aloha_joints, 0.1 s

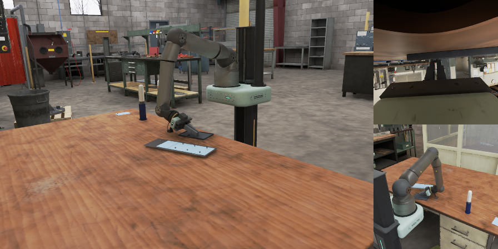R joints -4 66 -3 104 73 71 9, 444 203 783, -25 88 -41, -96 -28 0, 5. Torso joints 556. Base. Camera 1337 1317 1209, -58 -77 -26, -79 61 -3
[-0.062, 1.159, -0.054, 1.818, 1.283, 1.234, 0.152, 0.05, 0.556, 0.000, 0.000, 0.000]

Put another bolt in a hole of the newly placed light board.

[-0.078, 1.124, -0.071, 1.829, 1.270, 1.253, 0.166, 0.04, 0.557, 0.000, 0.000, 0.000]
